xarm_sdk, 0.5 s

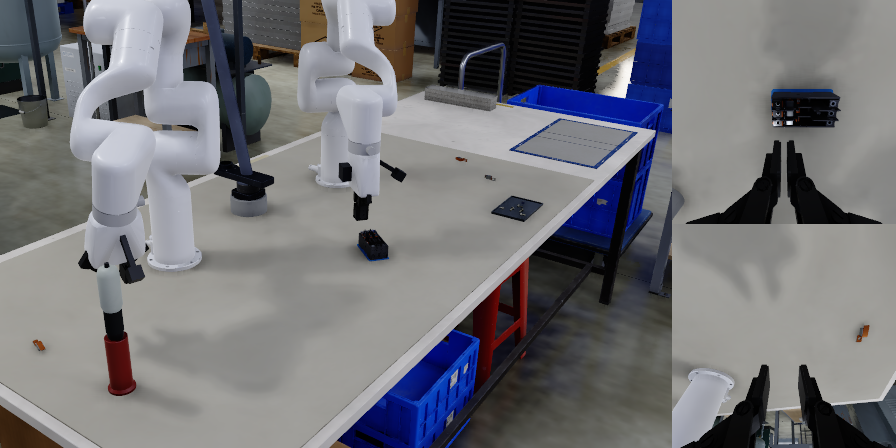R 204 -606 130, -30 11 -95, -31 -95 -1, 31. L 372 -10 104, -1 0 -100, 79 -61 -1, 6. Camera 1234 -1351 788, -52 75 -41, 82 58 2
right.set_servo_cartesian([203.7, -606.1, 130.2, -179.3, 18.7, -17.9])
right.set_gripper_position(294)
left.set_servo_cartesian([372.2, -9.9, 103.9, -179.6, 0.6, 52.5])
left.set_gripper_position(56)

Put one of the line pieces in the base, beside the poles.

right.set_servo_cartesian([179.4, -656.7, 111.9, -179.6, 11.3, -16.0])
right.set_gripper_position(220)
left.set_servo_cartesian([372.2, -9.7, 104.0, -179.6, 0.6, 52.5])
left.set_gripper_position(76)
